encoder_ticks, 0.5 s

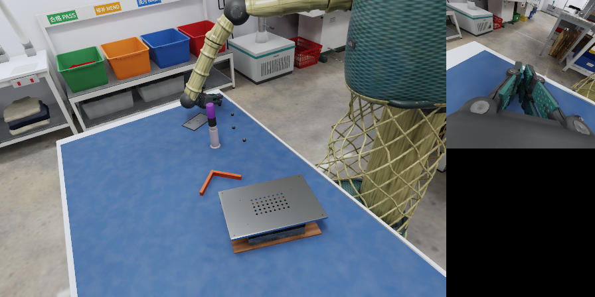R joints 91 9 7 61 -49 -93 -17, 705 -430 45, -69 -61 -39, -66 75 -2, 6. Torso joints 766. Base. Camera 724 1043 831, -1 -79 -61, -99 8 -9
3084,2149,2130,2739,1491,995,1849,6,766,0,0,2048

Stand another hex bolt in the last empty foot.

3085,2078,2003,2737,1614,1046,1795,0,765,0,0,2049
